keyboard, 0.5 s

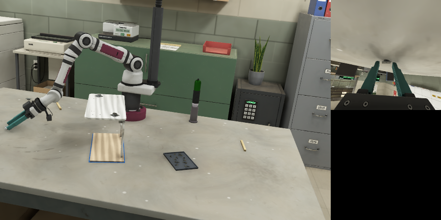R -648 650 1533, -77 59 -24, 35 7 -93, 37. Camera 669, 3 32 95, 100 -9 0

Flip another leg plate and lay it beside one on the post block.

> f2 x13
